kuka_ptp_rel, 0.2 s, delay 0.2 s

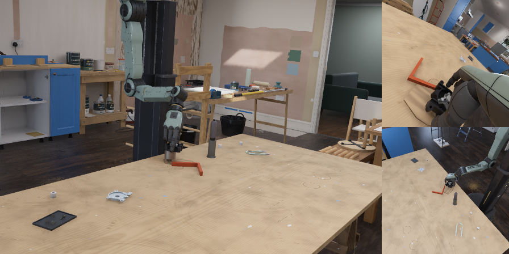R joints -86 0 98 -31 -78 58, 204 458 85, 0 0 -100, 88 48 0, 61, tips 19 1 149, 19 111 150, 8 52 90, -13 49 80. Torso joints 755. Base. Camera 1678 1704 615, -77 -60 -22, -63 78 7

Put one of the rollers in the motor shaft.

PTP_REL {A1 -1.27, A2 -0.46, A3 4.31, A4 0.04, A5 -3.82, A6 -0.82}
GRIP(55.7)
SET_thumb({thumb_x -0.2, thumb_y 5.6, thumb_z 0.5})
SET_index({index_x 0.0, index_y -6.0, index_z 0.5})
SET_ring({ring_x 0.0, ring_y 0.0, ring_z -1.0})
